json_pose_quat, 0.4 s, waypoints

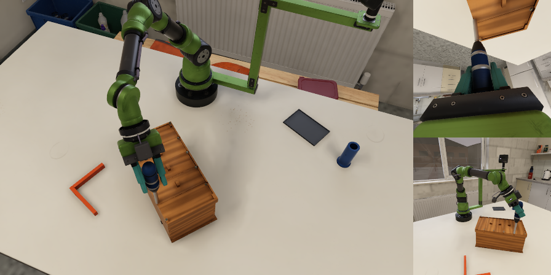R 563 121 290, 43 44 -79, -71 70 0, 38. Camera 871 370 1014, -54 -20 -82, -36 93 1
{"arm": {"position": [0.563, 0.121, 0.290], "rotation": [0.299, -0.363, 0.873, 0.127], "gripper": 0.038}}

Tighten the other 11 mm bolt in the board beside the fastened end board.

{"arm": {"position": [0.559, 0.124, 0.291], "rotation": [0.303, -0.367, 0.872, 0.115], "gripper": 0.028}}
